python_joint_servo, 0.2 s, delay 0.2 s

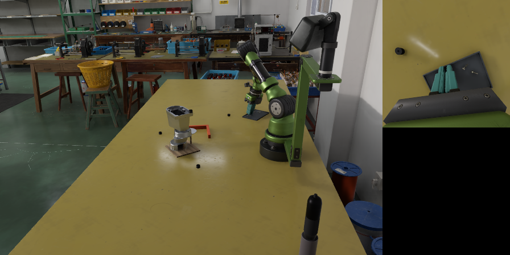R joints 45 46 -46 103 50 52 85, 120 -463 20, 20 -19 -96, -71 -71 0, 6. Camera 173 1244 648, 16 -91 -39, -99 -16 -4
arm.servo_j([0.794, 0.808, -0.796, 1.804, 0.875, 0.915, 1.477])
arm.gripper.move(0.006)

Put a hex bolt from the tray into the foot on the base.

arm.servo_j([0.786, 0.797, -0.808, 1.801, 0.855, 0.929, 1.489])
arm.gripper.move(0.000)
